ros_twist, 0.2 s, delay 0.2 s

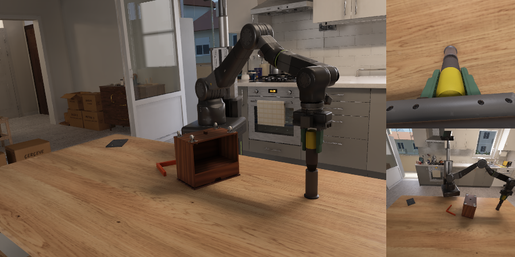R 499 550 172, -1 1 -100, 34 94 0, 37. Base. Camera 1569 682 503, -86 -45 -23, -45 89 -7

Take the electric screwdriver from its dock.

twist: {linear: {x: -0.001, y: 0.001, z: 0.071}, angular: {x: 0.00, y: 0.00, z: 0.00}}
gripper: {position: 0.027}
cmd_vel: {linear: {x: 0.000, y: 0.000}, angular: {z: 0.00}}
